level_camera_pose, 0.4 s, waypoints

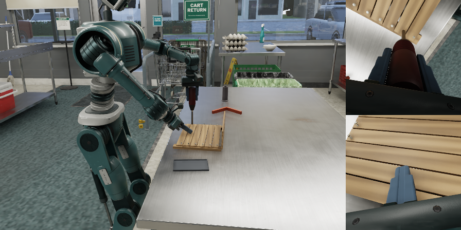R 73 597 1526, 75 64 18, 22 1 -98, 0. L 93 460 1659, 0 100 2, -100 0 -9, 37. Base. Camera 631, -1 32 95, 100 2 0
R518649632575564518522501402000 L523615665500600502400500491037 B500500500

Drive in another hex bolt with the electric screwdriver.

R518651631574565517522500402000 L523616665500600501400500491000
